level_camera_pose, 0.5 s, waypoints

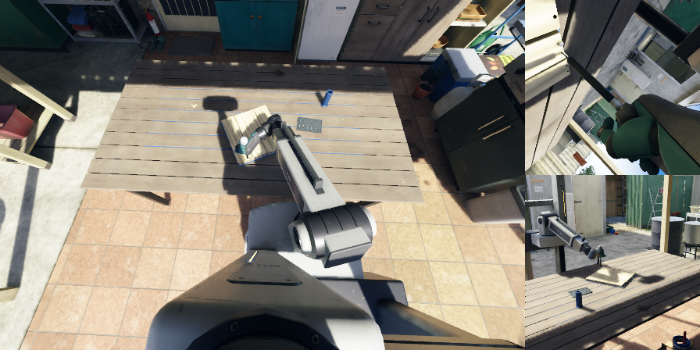R -141 735 432, -99 9 8, -6 22 -97, 0, tips 35 64 103, 19 32 74, 5 29 74, -9 26 69, -20 27 70. Base. Camera 884, 0 93 36, 100 0 0
R465684358401509508494522403000t500500500i500500500m500500500r500500500l500500500 B500500500

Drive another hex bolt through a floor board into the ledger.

R461685355402519509497529404000t499501499i500500499m500500501r499503484l503500479
